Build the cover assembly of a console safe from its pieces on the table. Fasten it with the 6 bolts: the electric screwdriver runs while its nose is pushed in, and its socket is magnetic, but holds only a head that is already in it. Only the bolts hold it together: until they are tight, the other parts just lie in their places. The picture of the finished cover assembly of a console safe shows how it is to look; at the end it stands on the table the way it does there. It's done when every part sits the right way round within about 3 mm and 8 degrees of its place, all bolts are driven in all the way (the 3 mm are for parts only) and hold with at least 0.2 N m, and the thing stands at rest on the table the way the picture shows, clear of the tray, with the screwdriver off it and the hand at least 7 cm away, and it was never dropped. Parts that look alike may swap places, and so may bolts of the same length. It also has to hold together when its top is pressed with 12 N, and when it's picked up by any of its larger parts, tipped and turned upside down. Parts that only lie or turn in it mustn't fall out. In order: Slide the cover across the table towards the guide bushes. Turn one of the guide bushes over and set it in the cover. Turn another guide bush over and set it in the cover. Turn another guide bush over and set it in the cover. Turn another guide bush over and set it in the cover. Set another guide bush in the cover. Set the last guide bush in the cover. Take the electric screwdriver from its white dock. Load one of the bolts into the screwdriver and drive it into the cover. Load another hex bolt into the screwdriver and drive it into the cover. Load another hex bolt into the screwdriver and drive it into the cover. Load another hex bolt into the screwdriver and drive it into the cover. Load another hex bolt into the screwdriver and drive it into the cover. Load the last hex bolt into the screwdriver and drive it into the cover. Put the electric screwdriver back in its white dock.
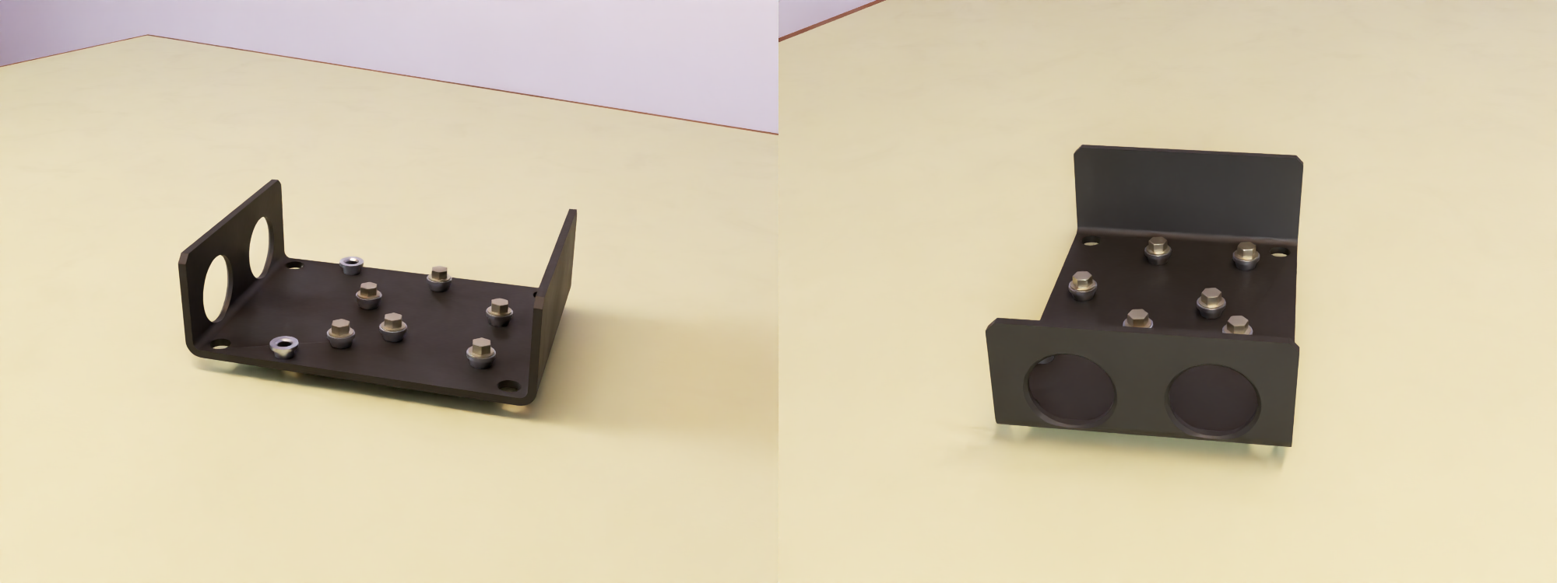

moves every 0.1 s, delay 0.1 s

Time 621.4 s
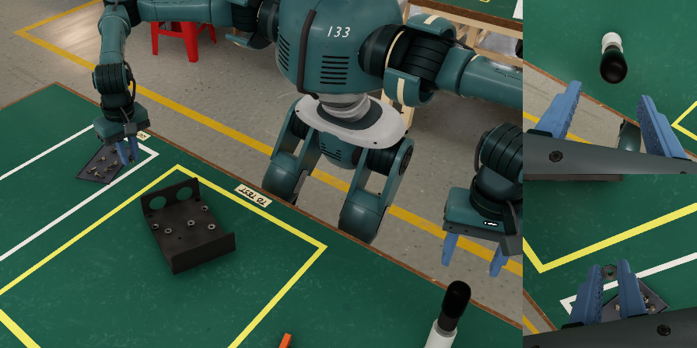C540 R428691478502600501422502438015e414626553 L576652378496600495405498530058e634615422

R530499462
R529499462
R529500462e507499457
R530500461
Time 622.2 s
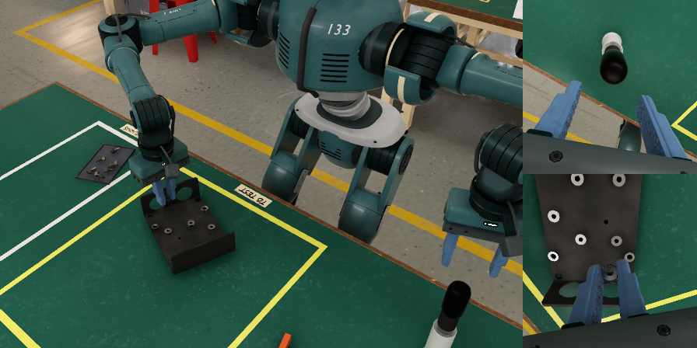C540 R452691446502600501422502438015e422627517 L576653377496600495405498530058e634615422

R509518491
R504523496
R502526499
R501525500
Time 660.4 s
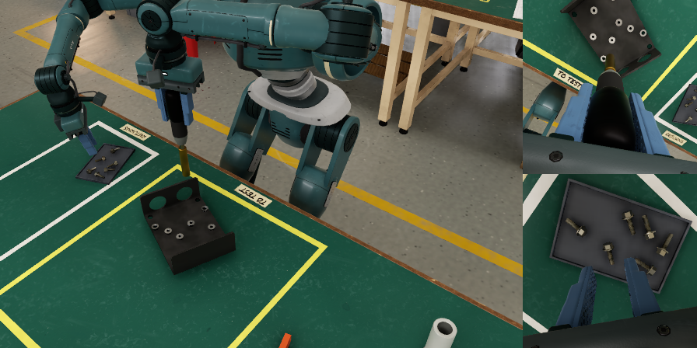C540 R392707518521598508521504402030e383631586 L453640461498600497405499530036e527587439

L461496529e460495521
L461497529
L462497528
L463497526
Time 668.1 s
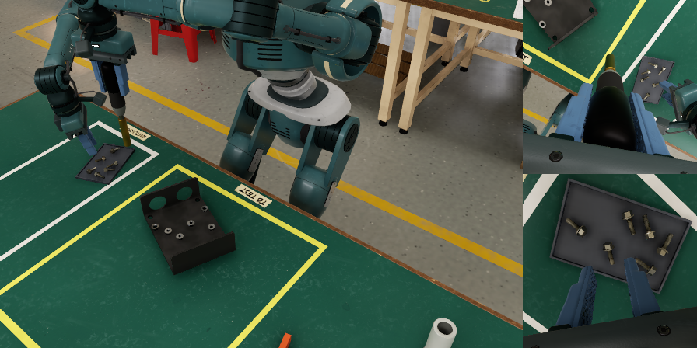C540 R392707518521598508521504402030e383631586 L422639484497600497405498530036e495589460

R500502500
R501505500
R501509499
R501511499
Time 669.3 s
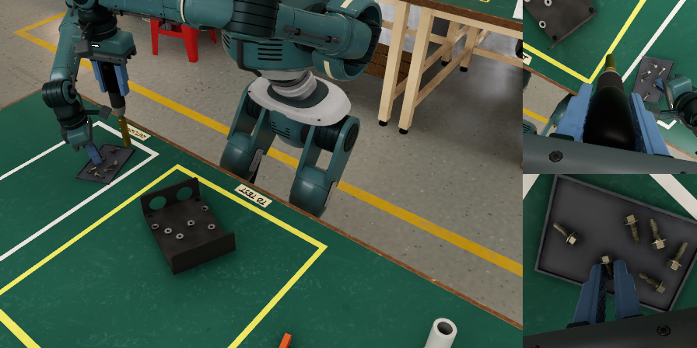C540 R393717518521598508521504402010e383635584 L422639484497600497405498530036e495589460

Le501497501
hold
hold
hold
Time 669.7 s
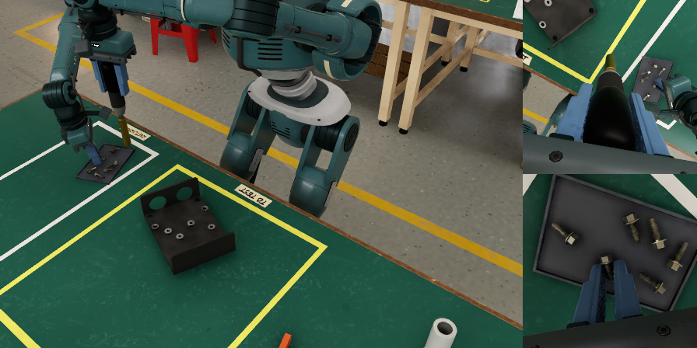C540 R393717518521598508521503402010e383634584 L422639484497600497405498530036e495588460

R501500501500500500490
hold
hold
hold
hold
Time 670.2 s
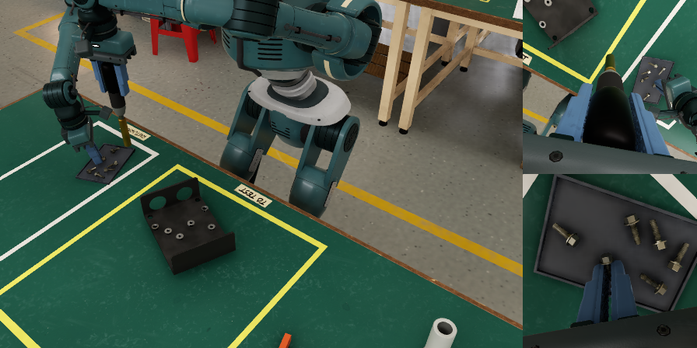C540 R393717518521598508521503402005e383634584 L422639483497600497405498530036e495588460

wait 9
R500497500
R500492499
R500485498
R502481497499501498500
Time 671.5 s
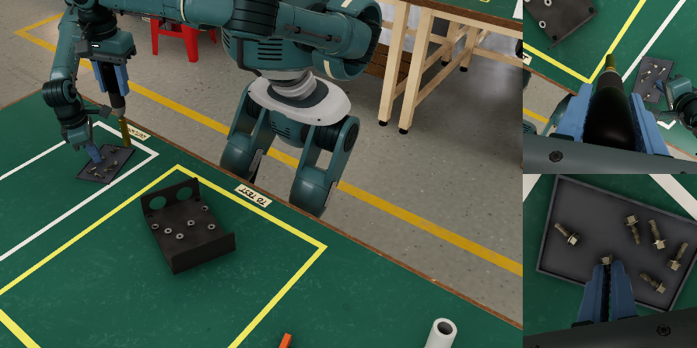C540 R393714518520598508521503402005e383633584 L422639484497600497405498530036e495588460

R506479495498503495500
R510479491497505491500
R515483487495509486500
R518487482494511482500
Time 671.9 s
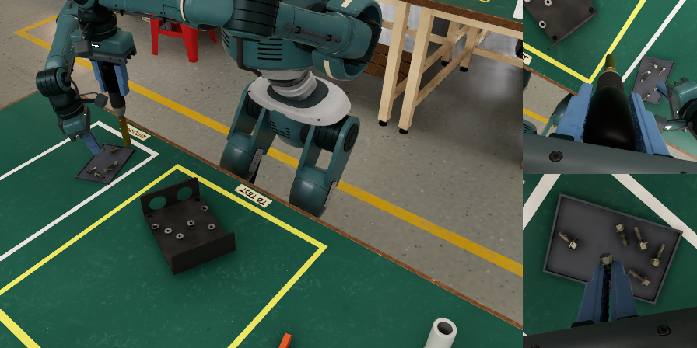C540 R397705514530595503515498401005e383631586 L422639484497600497405498530036e495588460

R520490480493512479500
R521491478493513477500
R522491478494513476500
R523490479495512476500
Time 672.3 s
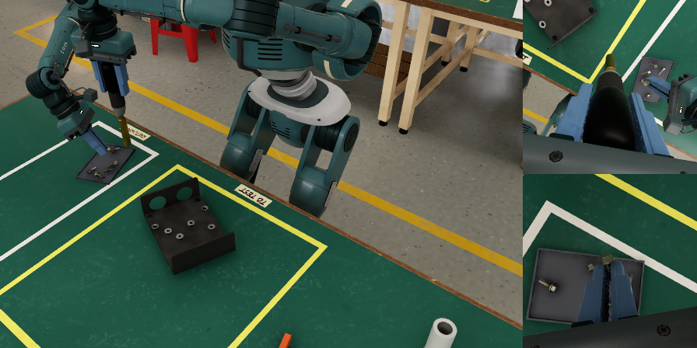C540 R407700505558580486494487401005e383635585 L422639484497600497405498530036e495588460

R522490479495512475500
R520489478496511475500
R520487478497510474500
R520487479497509474500
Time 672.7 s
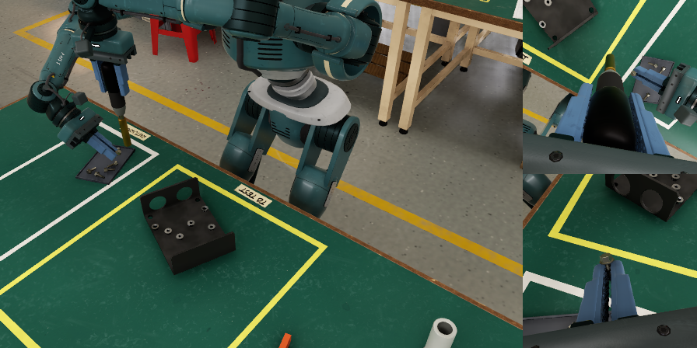C540 R416693494580553470472488405005e384642582 L422639484497600497405498530036e495588460

R520488479497508474500
R519488480497507474500
R516489482498506476500
R514490486498505480500
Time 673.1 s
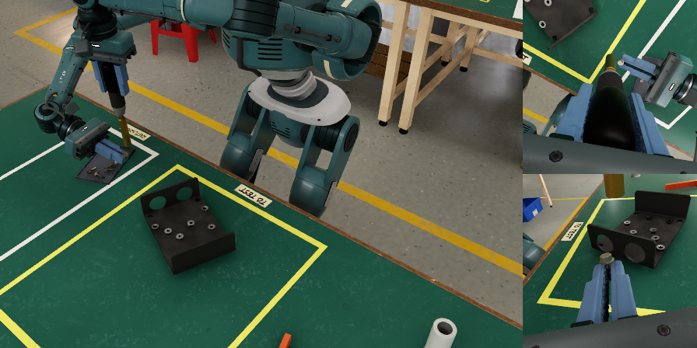C540 R424686485589518459458498409005e387652578 L422639483497600497405498530036e495588460

R511493490499503485500e504511494
R507495493499502491500
R503497496499501496500
hold
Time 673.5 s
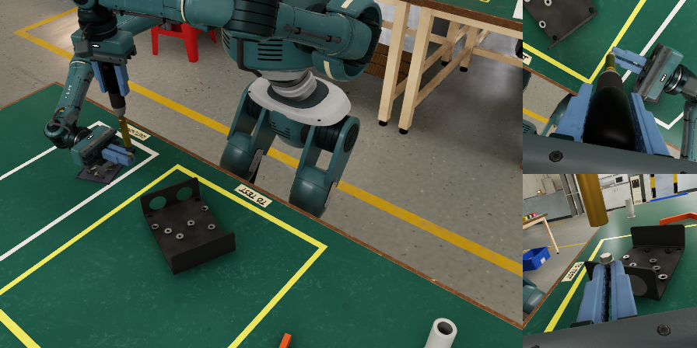C540 R428682480589499454455505411005e389655576 L422639483497600497405498530036e495588460

hold
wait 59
L500500500
L500501500
L500504500
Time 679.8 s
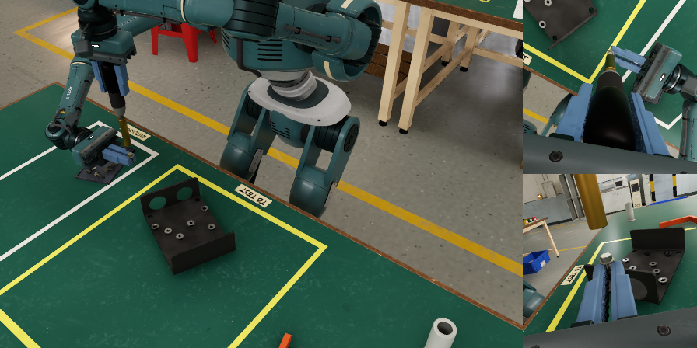C540 R428682480589499454455505411005e389655576 L422640484497600497405498530036e495588460

L500507500
L500510501
L501510501
L501508500
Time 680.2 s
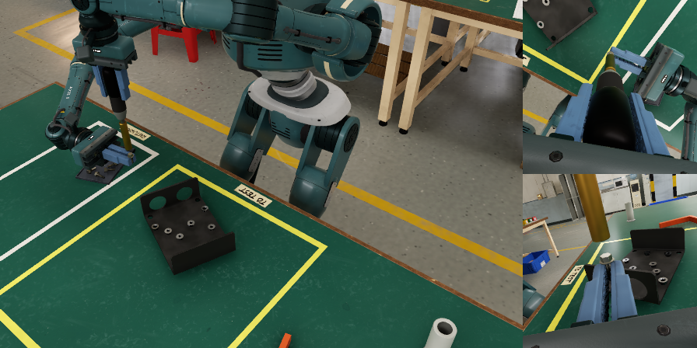C540 R428682480589499454455505411005e389655576 L422643484497600497405498530036e495590459

R500499500 L500506500
L499504500
L499504500
L500504500
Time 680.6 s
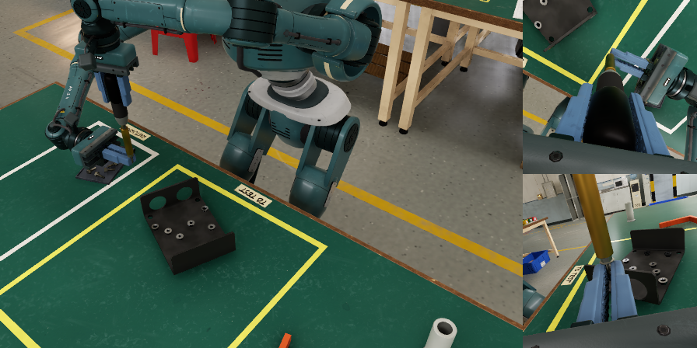C540 R428682480589499454455505411005e389655576 L422646484497600497405498530036e495591459

R500499500500500499500 L500505501
L501505501
R501497500 L501505500
hold
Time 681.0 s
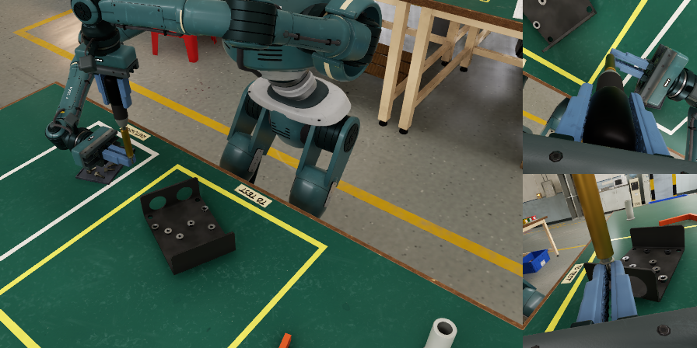C540 R428683480589500454454506411005e389655576 L422647484497600497405498530036e495591458

hold
hold
L500501500
hold
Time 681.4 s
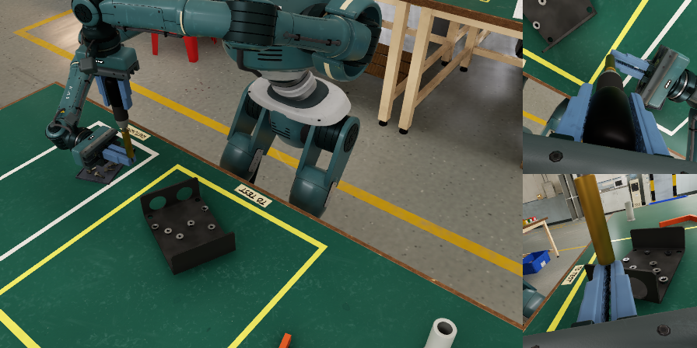C540 R428682480589499454454506411004e389655576 L422648484497600497405498530036e495592458

L500500500
L500499500
L499498500
hold
hold
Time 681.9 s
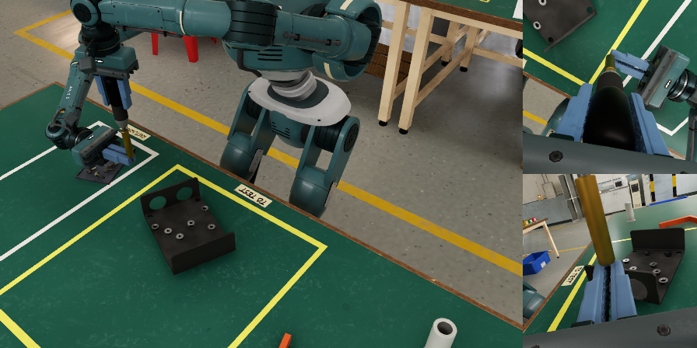C540 R428682480589499454455506411004e389655576 L422647484498600497405499530036e494592459

L500499500
hold
hold
L500499500500500501500
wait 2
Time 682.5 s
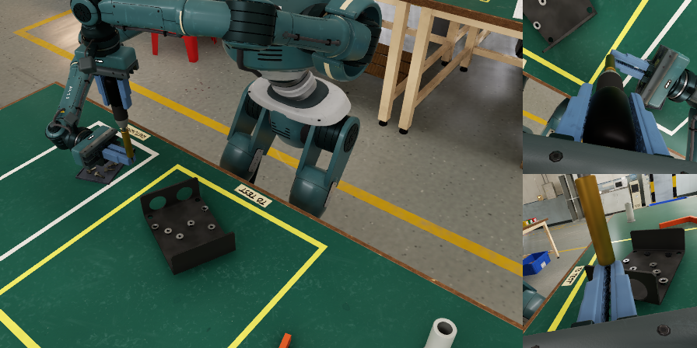C540 R428682480589499454455506411003e389655576 L422647484497600497405498530036e495592458

hold
hold
hold
hold
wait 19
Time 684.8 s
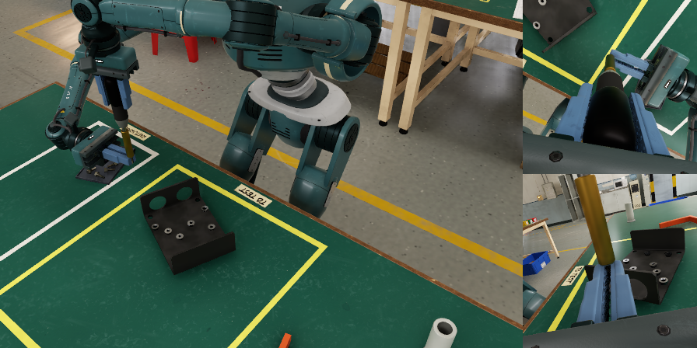C540 R428682480589499454454506411004e389655576 L422647484497600497405498530036e495592458

hold
hold
hold
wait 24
R500500500500500500520
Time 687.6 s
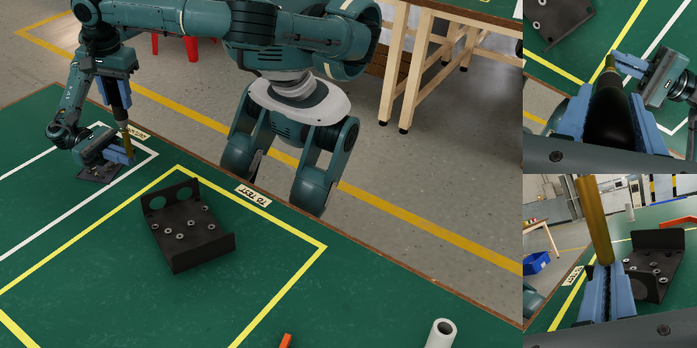C540 R428682480589499454454506411004e389655576 L422647484497600497405498530036e495592458

hold
hold
hold
hold
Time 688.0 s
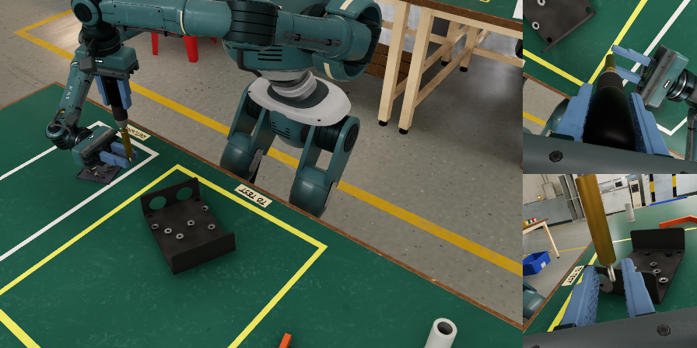C540 R428682480589499454454506411024e389655576 L422647484497600497405498530036e495592458

L500497500
L500493500
L501489500
L501487499
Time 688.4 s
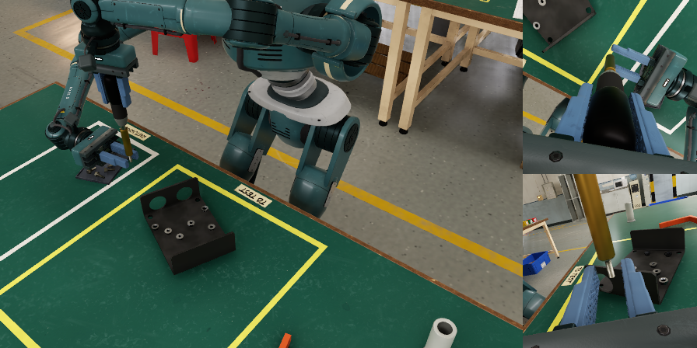C540 R428682480589499454454506411024e389655576 L422645484497600497405498530036e495591459

R499501501502500501500 L506486494
R497502502505501502506 L512487489
R495503504511503504500 L520491482e520491485
R492505507517505506500 L525497475
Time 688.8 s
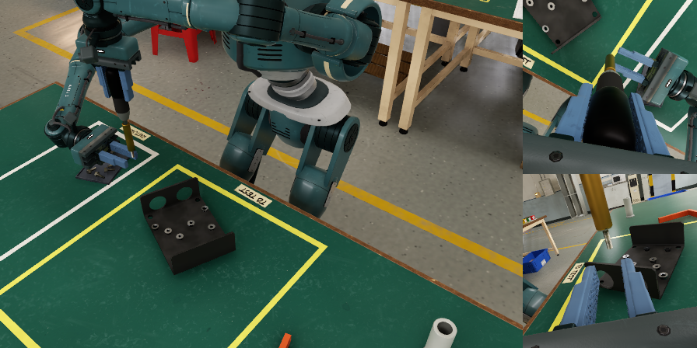C540 R427683481588506453452512413024e387653578 L427640479496600497405498530036e500588455

R489505509522507507500 L529502471
R486506510526509509500 L532505469
R483507512528511510500 L533505468
R482507514528513510500 L531504467e533501480
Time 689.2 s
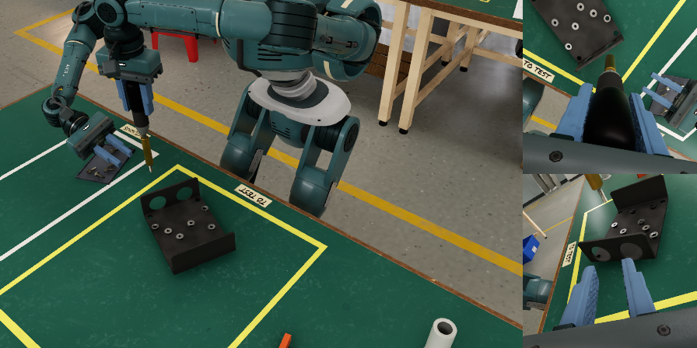C540 R421687484579535449439535429030e384642585 L440642465496600497405497530036e515588444

R482507514527515509500 L530505467
R483507514526516509500 L531506467
R483507514525518510500 L532506467
R482506514524520511500 L531505467
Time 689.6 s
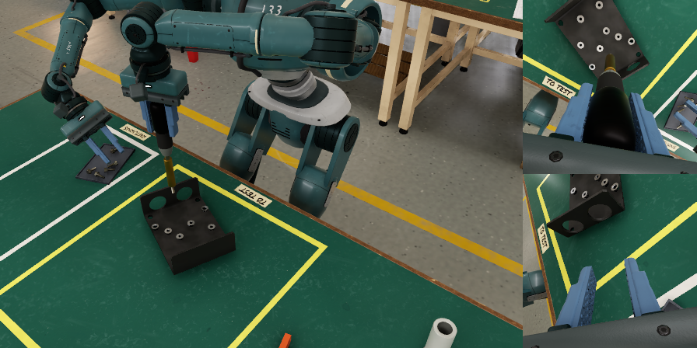C540 R412692490559565452419546463030e383631591 L454645451496600497405497530036e530590436

R481506515522521511500 L528508471e530506490
R480506516521522511500 L524513476
R481505517520523512500 L517518482
R481504516518525513500 L510524489
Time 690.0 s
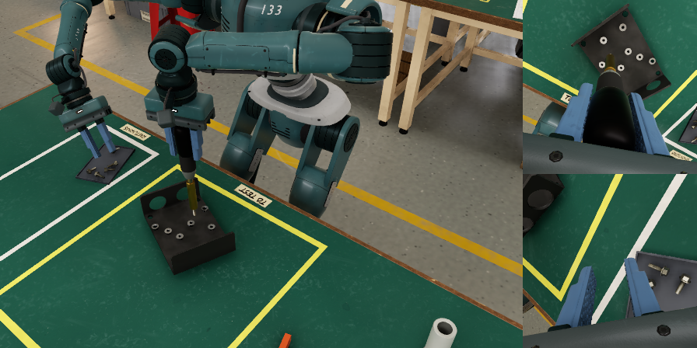C540 R402696496531587462407536505030e384624593 L464651440496600497405497531036e541594432

R480504516516525513500e499488497 L504527494
R481504515514524513500 L501527498
R483506513511522513500 L500523500
R485510510508518511500 L501518500
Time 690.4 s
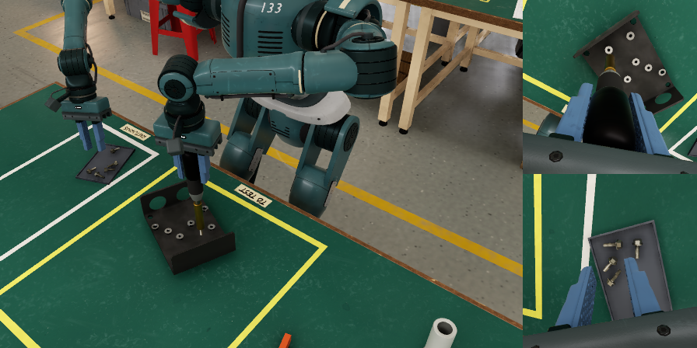C540 R392699503501597475411512543030e383620591 L465663439497600497405498530036e541599430

R489514507505512507500 L500510500
R494516504503507504500 L500505500
R498514502502503502500 L501502500
R500511501
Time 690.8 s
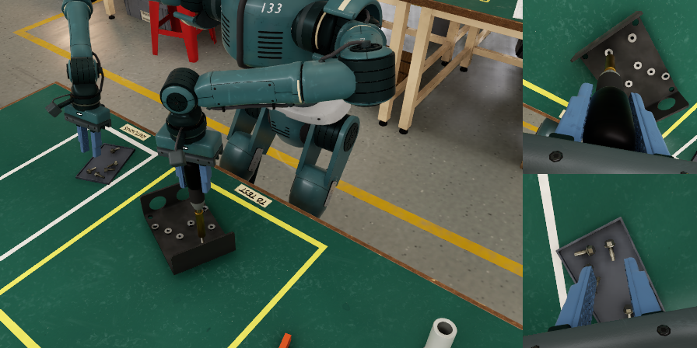C540 R388705505491598481416503555030e382622587 L466666438497600497405498530036e541601430

R501506500
R500502500
hold
hold
hold
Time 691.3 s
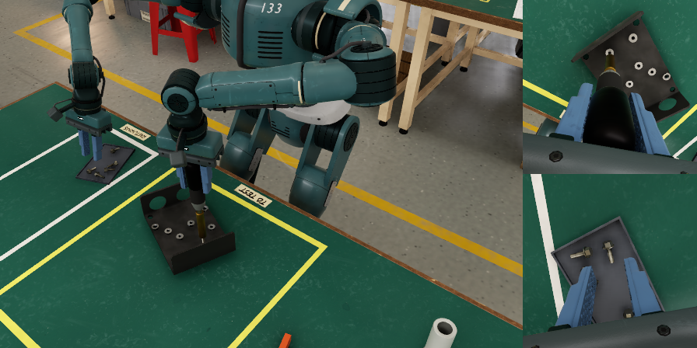C540 R388707505491598481416503555030e382623587 L466666438497600497405498530036e541601430

L500499500
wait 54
L501500500
L501502501
L500503501
L500503500
L500504500
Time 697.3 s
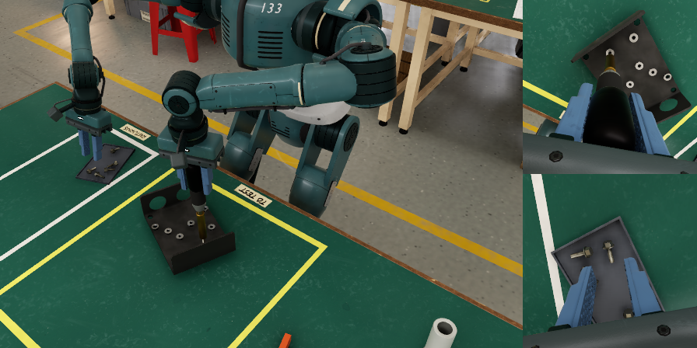C540 R388707505491598481416503555030e382622587 L466668439497600497405498530036e541601429

L501504500
L501504500
L500504500
L499504500
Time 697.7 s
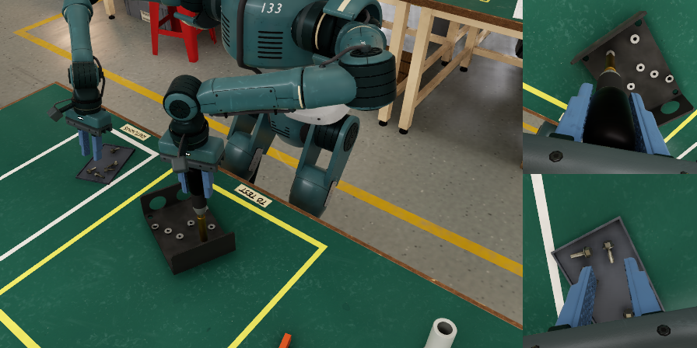C540 R389707505491598481416503555030e382622587 L466670438497600497405498530036e541602429

L499504501
L500506501
L500507500
L500508500
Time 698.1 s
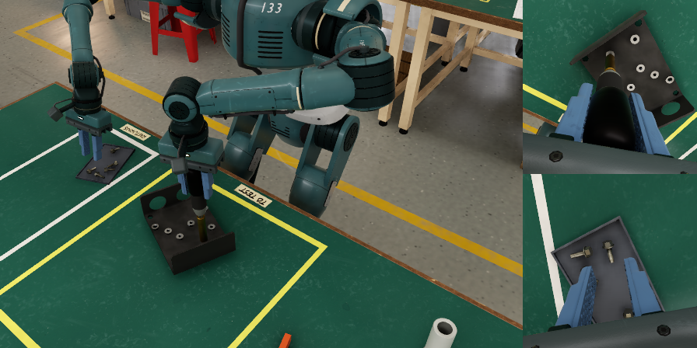C540 R389707505491598481416503555030e382623587 L466672439497600497405498530036e541603429

L500505500
L500504500
L500503500
L500505500
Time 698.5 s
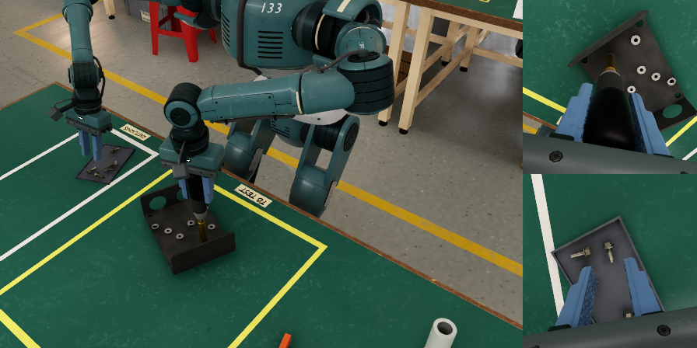C540 R389707505491598481416503555030e382622587 L466673439497600497405498530036e541604429

L500505500
L500505500
hold
hold
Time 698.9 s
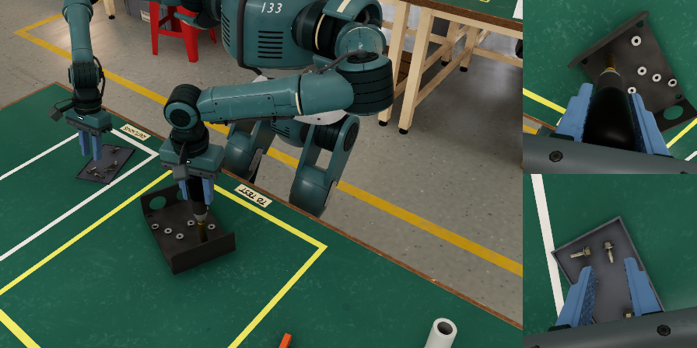C540 R389707505491598481416503555030e382622587 L466674438497600497405498530036e541604429

L500499500500500500500
hold
hold
hold
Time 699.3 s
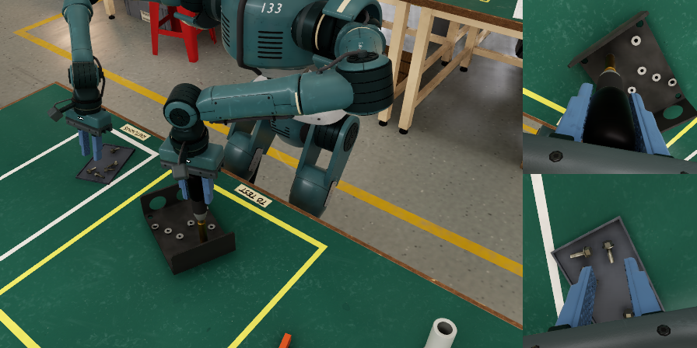C540 R389707505491598481416503555030e382623587 L466673438497600497405498530036e541604429

hold
hold
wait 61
L500502500
L500503500
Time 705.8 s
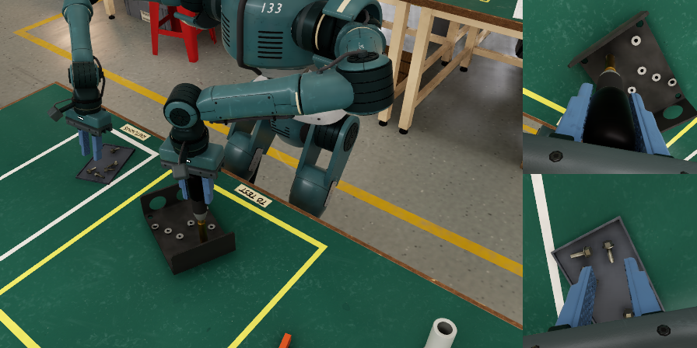C540 R389707505491598481416503555030e382622587 L466673438497600497405498530036e541604429

L500504500
L500504500
L500504500
hold
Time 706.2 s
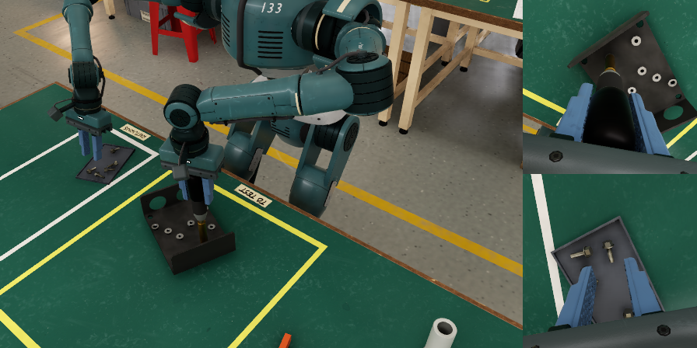C540 R389707505491598481416503555030e382622587 L466674439497600497405498530036e541604429

hold
hold
hold
L500504500e502512497
